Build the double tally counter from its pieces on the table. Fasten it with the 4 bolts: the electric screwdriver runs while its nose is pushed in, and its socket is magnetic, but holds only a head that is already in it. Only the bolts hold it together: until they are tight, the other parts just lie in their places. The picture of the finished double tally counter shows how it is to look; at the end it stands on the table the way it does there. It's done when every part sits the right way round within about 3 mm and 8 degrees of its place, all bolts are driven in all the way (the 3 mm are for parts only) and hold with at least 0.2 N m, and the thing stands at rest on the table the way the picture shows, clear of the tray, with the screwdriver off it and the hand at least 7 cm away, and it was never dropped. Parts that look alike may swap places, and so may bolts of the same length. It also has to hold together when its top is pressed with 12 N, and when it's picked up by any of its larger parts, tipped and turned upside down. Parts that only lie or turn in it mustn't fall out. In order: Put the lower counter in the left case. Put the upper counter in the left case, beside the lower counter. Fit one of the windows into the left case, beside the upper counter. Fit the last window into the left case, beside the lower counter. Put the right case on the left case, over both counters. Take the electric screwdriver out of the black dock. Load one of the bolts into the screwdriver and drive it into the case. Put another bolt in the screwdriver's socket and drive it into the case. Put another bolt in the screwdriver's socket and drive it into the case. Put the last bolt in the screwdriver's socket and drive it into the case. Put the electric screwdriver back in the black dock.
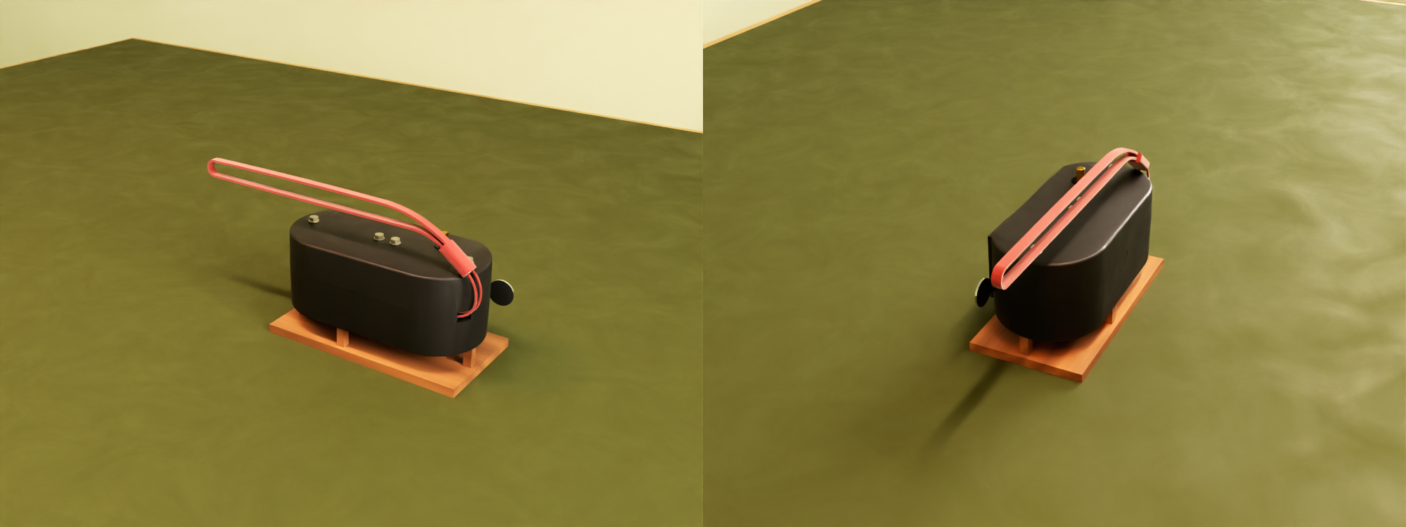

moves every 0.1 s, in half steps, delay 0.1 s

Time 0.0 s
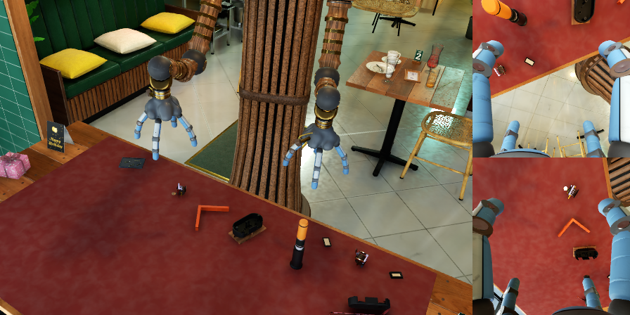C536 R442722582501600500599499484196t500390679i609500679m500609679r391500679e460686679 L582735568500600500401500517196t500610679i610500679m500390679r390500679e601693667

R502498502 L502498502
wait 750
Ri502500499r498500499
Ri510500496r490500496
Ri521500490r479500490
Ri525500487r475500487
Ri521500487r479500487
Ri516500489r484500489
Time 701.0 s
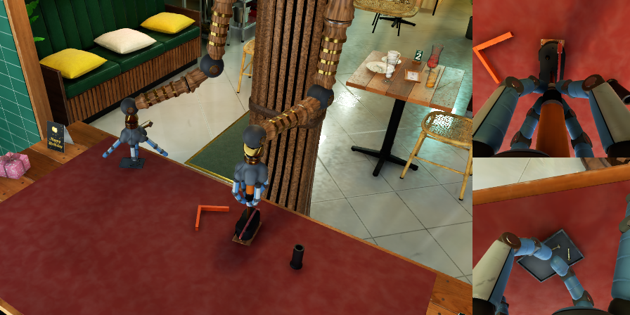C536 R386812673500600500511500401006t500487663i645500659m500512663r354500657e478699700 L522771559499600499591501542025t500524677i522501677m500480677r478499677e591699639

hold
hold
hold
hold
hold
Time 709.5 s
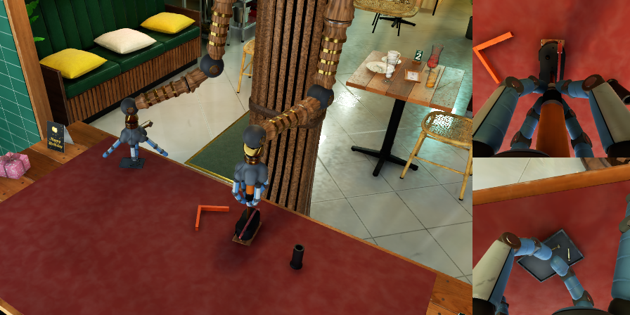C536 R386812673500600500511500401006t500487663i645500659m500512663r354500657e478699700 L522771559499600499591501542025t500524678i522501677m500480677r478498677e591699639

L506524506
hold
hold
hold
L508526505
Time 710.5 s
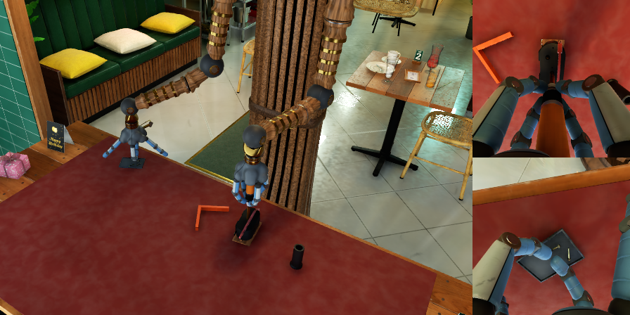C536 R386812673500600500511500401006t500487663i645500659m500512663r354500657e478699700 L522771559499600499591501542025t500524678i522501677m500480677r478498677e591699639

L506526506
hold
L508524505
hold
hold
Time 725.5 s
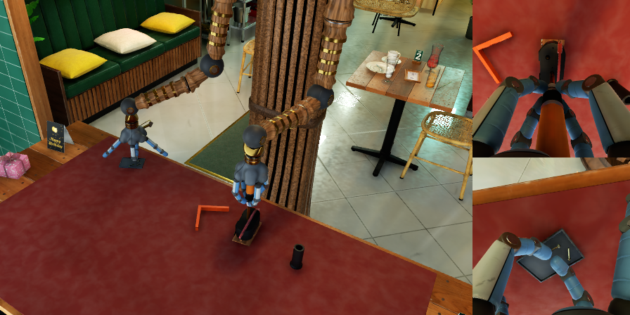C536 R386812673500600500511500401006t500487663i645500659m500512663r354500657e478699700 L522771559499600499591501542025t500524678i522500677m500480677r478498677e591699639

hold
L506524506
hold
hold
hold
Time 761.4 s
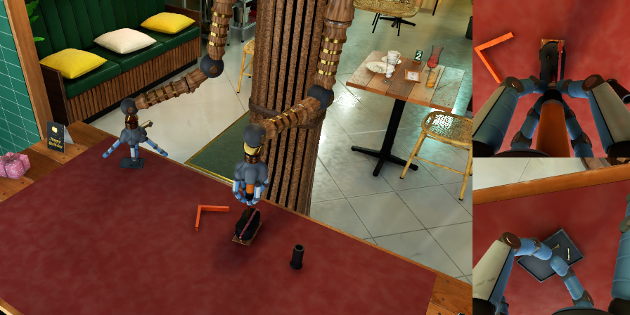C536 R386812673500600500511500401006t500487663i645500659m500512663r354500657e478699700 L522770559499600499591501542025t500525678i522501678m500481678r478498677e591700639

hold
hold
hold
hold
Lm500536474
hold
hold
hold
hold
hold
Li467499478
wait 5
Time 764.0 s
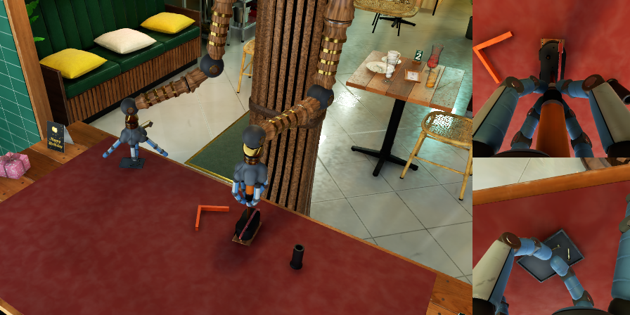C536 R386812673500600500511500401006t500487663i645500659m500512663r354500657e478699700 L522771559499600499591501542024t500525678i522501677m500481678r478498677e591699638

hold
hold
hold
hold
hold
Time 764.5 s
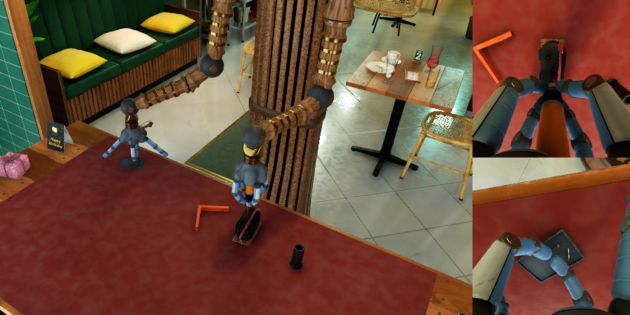C536 R386812673500600500511500401006t500487663i645500659m500512663r354500657e477699700 L522771559499600499591501542024t500525678i521501677m500481678r478498677e591699638

hold
hold
hold
hold
hold
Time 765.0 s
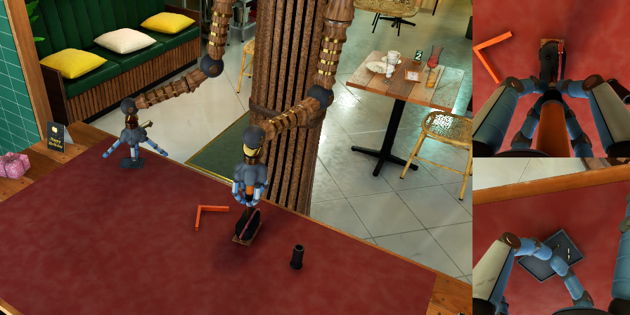C536 R386812673500600500511500401006t500487663i645500659m500512663r354500657e478699700 L522771559499600499591501542024t500525678i521501677m500481678r478498677e591699638

hold
hold
hold
hold
hold
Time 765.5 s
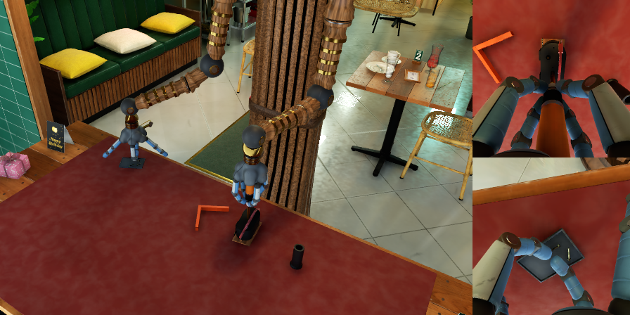C536 R386812673500600500511500401006t500487663i645500659m500512663r354500657e478699700 L522771559499600499591501542024t500525678i521501677m500481678r478498677e591699638

hold
hold
hold
hold
hold
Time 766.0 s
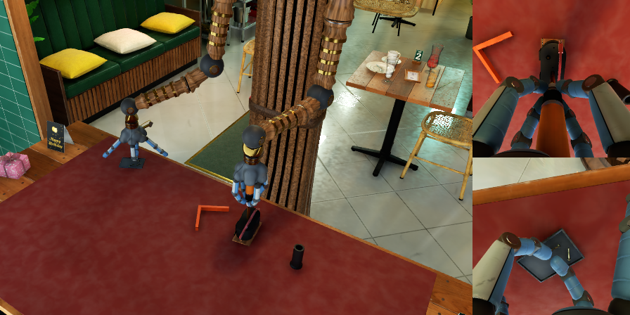C536 R386812673500600500511500401006t500487663i645500659m500512663r354500657e478699700 L522771559499600499591501542025t500525678i521501677m500481677r478498677e591699638

L505526504
hold
L505524504
hold
hold
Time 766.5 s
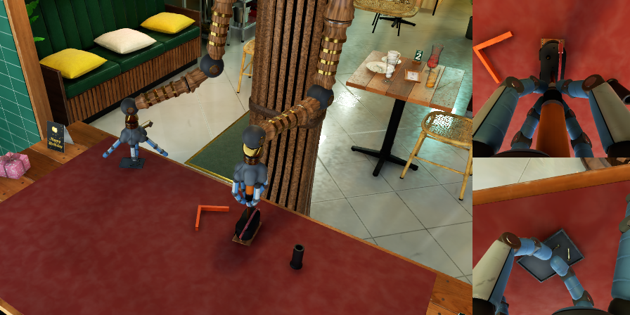C536 R386812673500600500511500401006t500487663i645500659m500512663r354500657e478699700 L522771559499600499591501542025t500525678i521501677m500481677r478498677e591699638

hold
hold
hold
hold
hold
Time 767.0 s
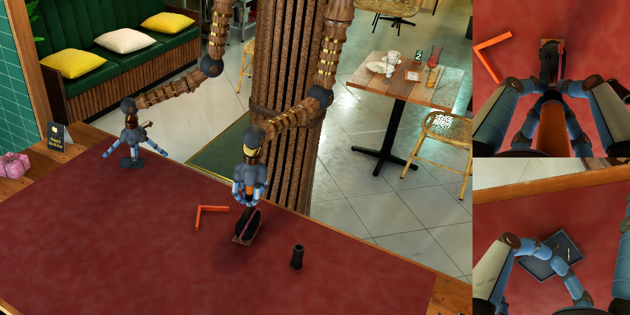C536 R386812673500600500511500401006t500487663i645500659m500512663r354500657e478699700 L522771559499600499591501542025t500525678i521501677m500481677r478498677e591699638

hold
hold
hold
hold
hold
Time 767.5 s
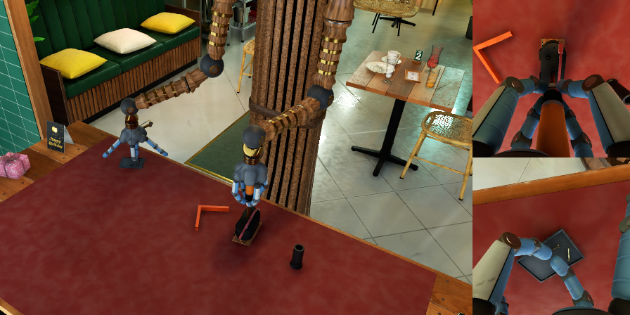C536 R386812673500600500511500401006t500487663i645500659m500512663r354500657e478699700 L522771559499600499591501542025t500525678i521501677m500481677r478497677e591699638

hold
hold
hold
hold
hold
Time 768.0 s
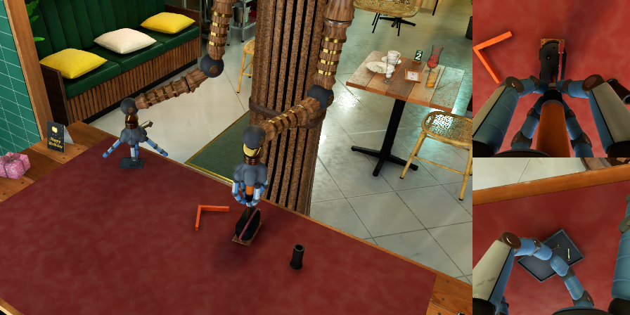C536 R386812673500600500511500401006t500487663i645500659m500512663r354500657e478699700 L522771559499600499591501542025t500525678i521501677m500481677r478497677e591699638

L506526506
hold
L506524506
hold
hold
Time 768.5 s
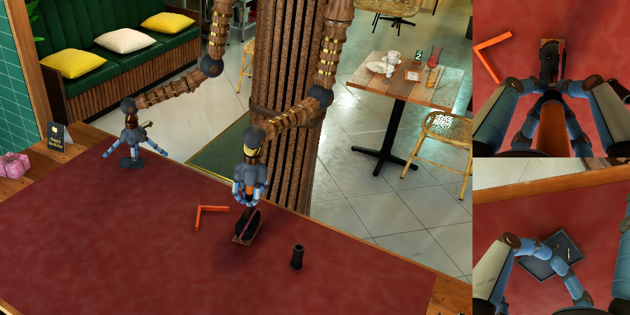C536 R386812673500600500511500401006t500487663i645500659m500512663r354500657e478699700 L522771559499600499591501542025t500525678i521501677m500481677r478497677e591699638

hold
hold
hold
hold
hold
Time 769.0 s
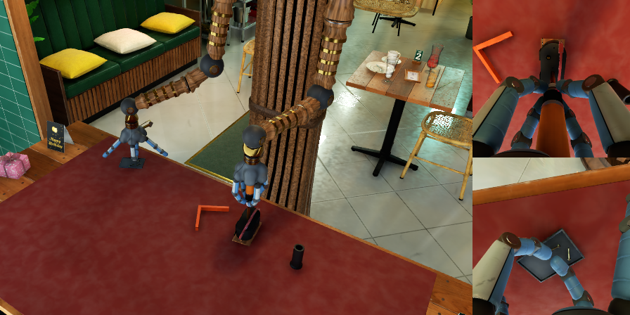C536 R386812673500600500511500401006t500487663i645500659m500512663r354500657e478699700 L522771559499600499591501542025t500525678i521501677m500481677r478497677e591699638

hold
hold
hold
L505526504
hold
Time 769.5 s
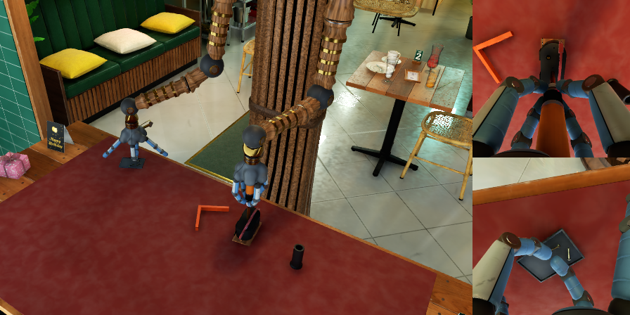C536 R386812673500600500511500401006t500487663i645500659m500512663r354500657e478699700 L522771559499600499591501542025t500525678i521501677m500481677r478497677e591699638

L505524504
hold
hold
hold
hold
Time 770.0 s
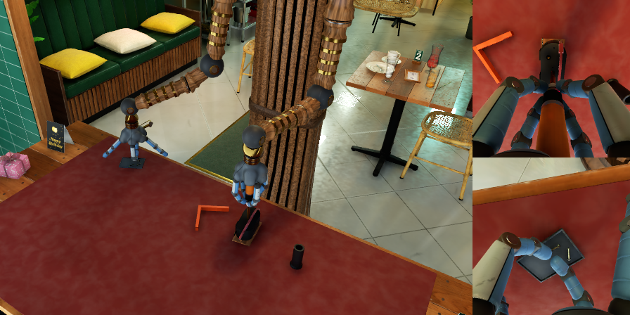C536 R386812673500600500511500401006t500487663i645500659m500512663r354500657e478699700 L522771559499600499591501542025t500525678i521501677m500481677r478497677e591699638

hold
hold
hold
hold
hold
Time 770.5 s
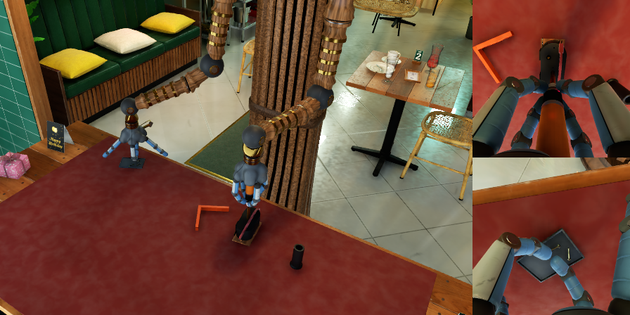C536 R386812673500600500511500401006t500487663i645500659m500512663r354500657e478699700 L522771559499600499591501542025t500525678i521501677m500481677r478497677e591699638

hold
hold
hold
hold
hold
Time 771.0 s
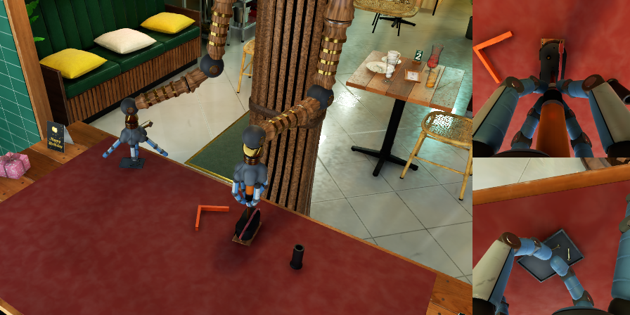C536 R386812673500600500511500401006t500487663i645500659m500512663r354500657e478699700 L522771559499600499591501542025t500525678i521501677m500481677r478497677e591699638

hold
hold
hold
L505516504
L505506504
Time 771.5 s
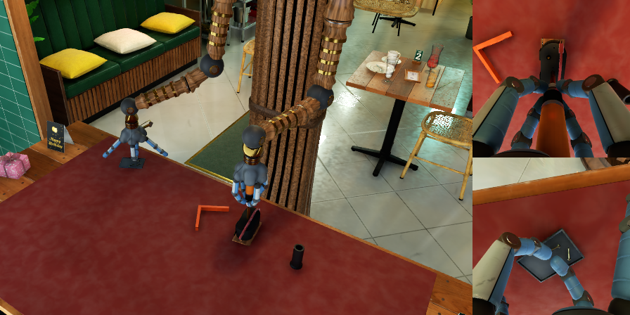C536 R386812673500600500511500401006t500487663i645500659m500512663r354500657e478699700 L522771559499600499591501542025t500525678i521501677m500481677r478497677e591699638

L505500504
L503498505
L503498505m500534475
L502500503
hold
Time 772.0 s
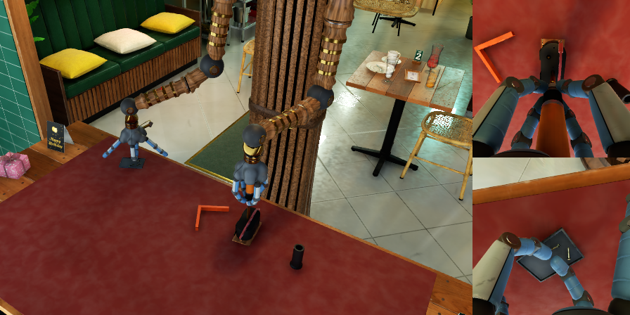C536 R386812673500600500511500401006t500487663i645500659m500512663r354500657e478699700 L522770559499600499591501542025t500525678i521501677m500481678r478497677e591700639

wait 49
Lm501535475
hold
hold
hold
hold
hold
hold
hold
hold
hold
hold
hold
hold
hold
hold
hold
hold
hold
hold
hold
hold
hold
hold
hold
hold
hold
hold
hold
hold
hold
Lm500535475
hold
hold
hold
hold
hold
hold
hold
hold
hold
hold
hold
hold
hold
hold
hold
hold
hold
hold
hold
hold
hold
hold
hold
hold
hold
hold
hold
Lr534504477
hold
hold
hold
hold
Lm501535475
hold
hold
hold
hold
hold
hold
hold
hold
hold
hold
Lt500474484
hold
hold
hold
hold
hold
hold
hold
hold
hold
hold
Lr534503477
hold
hold
hold
hold
hold
hold
hold
hold
hold
hold
hold
hold
hold
hold
hold
hold
hold
hold
hold
Lm500535475
hold
hold
hold
hold
hold
hold
hold
Lr534504477
hold
hold
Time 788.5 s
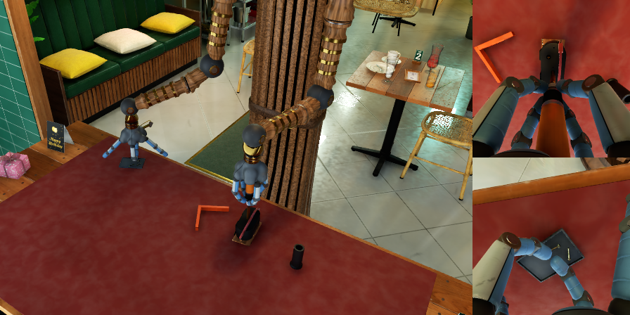C536 R386812673500600500511500401006t500487663i645500659m500512663r354500657e478699701 L522770559499600499591501542025t500525678i521501677m500481678r478497677e591699639

hold
Li467500477
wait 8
Li467499477
hold
L504498502
hold
L504496502
L505494504
hold
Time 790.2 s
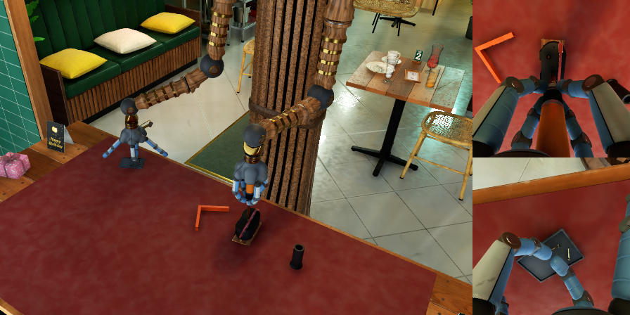C536 R386812673500600500511500401006t500487663i645500659m500512663r354500657e478699701 L522770560499600499591501542025t500525678i521501677m500481678r478497677e591700639

L504496502
L504494502
L503492501
L503492501
hold
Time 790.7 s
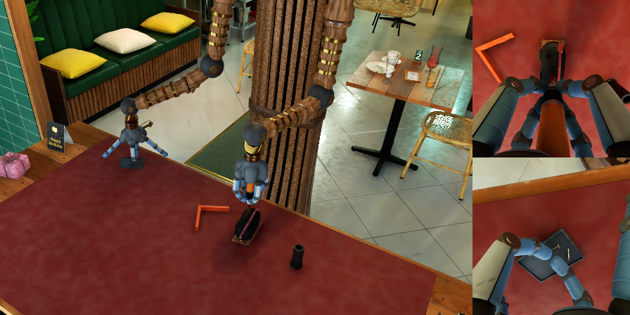C536 R386812673500600500511500401006t500487663i645500659m500512663r354500657e478699701 L522769560499600499591502542025t500525678i521501677m500481678r478497677e592700640

L503494501
hold
L502498499
L504500500
L504500500
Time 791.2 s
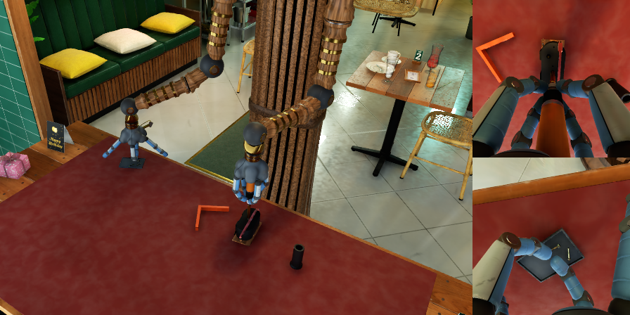C536 R386812673500600500511500401006t500487663i645500659m500512663r354500657e478699701 L522768560499600499591502542025t500525678i521501677m500481678r478497677e591700639

hold
hold
L502498503
hold
Lm501535474
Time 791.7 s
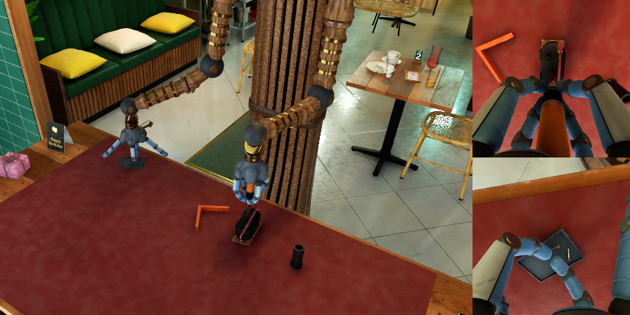C536 R386812673500600500511500401006t500487663i645500659m500512663r354500657e478699701 L522769560499600499591502542025t500525678i521501677m500481678r478497677e592700640

L503498501
hold
hold
hold
hold
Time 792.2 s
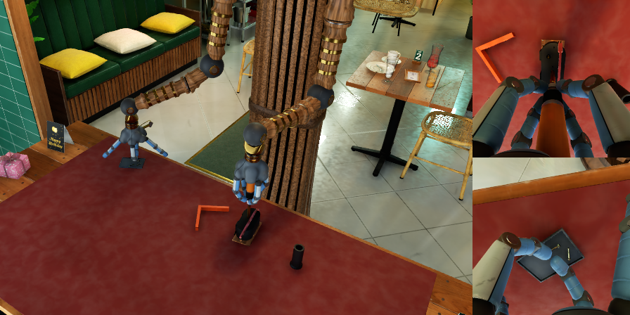C536 R386812673500600500511500401006t500487663i645500659m500512663r354500657e478699701 L522769560499600499591502542025t500525678i521501677m500481678r478497677e592700640

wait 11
Li467500477
hold
hold
hold
L503498501502500499500
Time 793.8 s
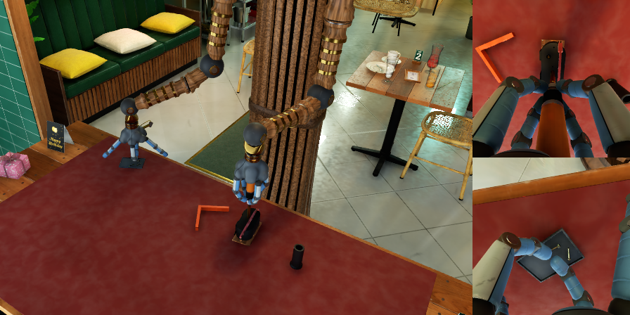C536 R386812673500600500511500401006t500487663i645500659m500512663r354500657e478699701 L522769560499600499591502542025t500525678i521501677m500481678r478497677e592700640

hold
hold
hold
hold
hold
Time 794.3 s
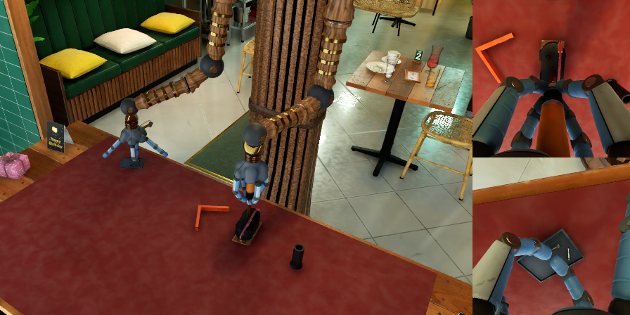C536 R386812673500600500511500401006t500487663i645500659m500512663r354500657e478699700 L522769560499600500591501542025t500525678i521501677m500481678r478497677e591700639

hold
hold
hold
hold
hold
hold
hold
hold
hold
hold
Li467499477
hold
Lm500535474
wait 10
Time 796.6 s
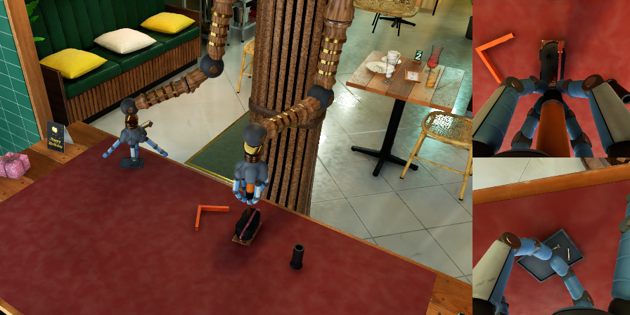C536 R386812673500600500511500401006t500487663i645500659m500512663r354500657e478699701 L522769560499600500591501542025t500525678i521501677m500481678r478497677e591700639

hold
hold
hold
hold
hold
hold
hold
hold
hold
hold
hold
hold
hold
hold
hold
hold
hold
Li467500477
hold
hold
hold
hold
hold
hold
hold
hold
hold
hold
hold
Lm501535474
hold
hold
hold
hold
hold
hold
hold
hold
hold
hold
hold
hold
Li467499477
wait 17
R503494501
R502484499
R505468492500496500500
R511452484500492500500 Lm500535474
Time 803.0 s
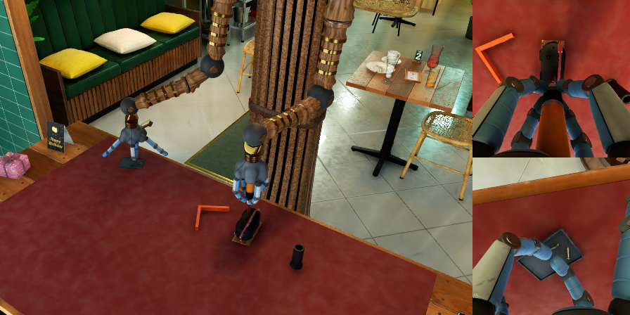C536 R386810673500600500511500401006t500487663i645500659m500512663r354500657e478699701 L522769560499600500591501542025t500525678i521501677m500481678r478497677e591700639

R532452467500482500500
R555462448500466500500
R572474434500456500500
R580484427500454500500
R581488426500454500500
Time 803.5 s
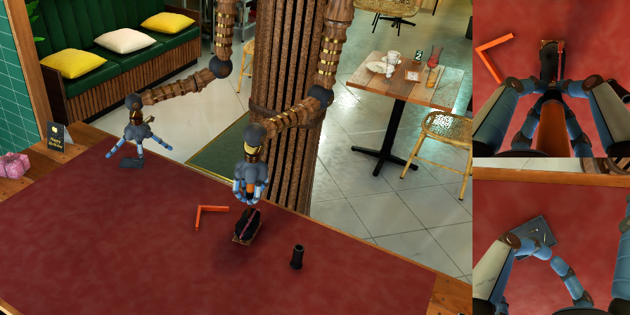C536 R396800662500600500534500406006t500487663i645500659m500512663r354500657e489700701 L522769560499600500591501542025t500525678i521501677m500481678r478497677e591700639

R581488429500452500500
R579486430499452498500
R579486430499454498500
R582488430499454498500
R582490430500452500500
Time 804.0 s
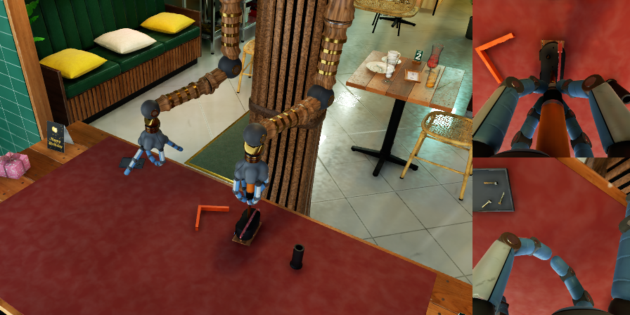C536 R418797642500600500572500431006t500487663i645500659m500512663r354500657e499700703 L523769560499600500591501542025t500525678i521501677m500481678r478497677e591700639

R580492431498454501500
R580490431497454499500
R577490431499454498500
R574490428499454498500
R574490428499454498500
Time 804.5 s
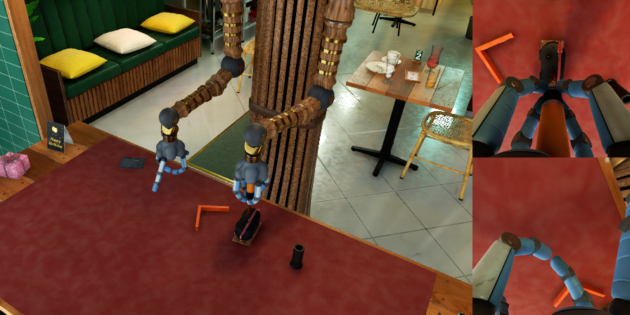C536 R440794622499600500595501469006t500487663i645500659m500512663r354500657e501699704 L523769560499600500591501542025t500525678i521501677m500481678r478497677e591700639

R578490428499454498500
R582488430499454498500
R580484431499452498500
R578486432499452498500
R577490431497454499500
